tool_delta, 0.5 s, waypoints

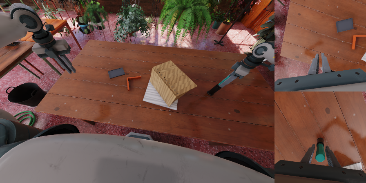R 608 519 392, 0 100 0, -70 0 -71, 46. L -392 397 395, 0 100 0, 96 -1 29, 12. Base. Camera 655, 0 85 53, 100 0 0

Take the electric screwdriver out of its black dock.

R500501518500500497500 L500500500500500500500 B500500500
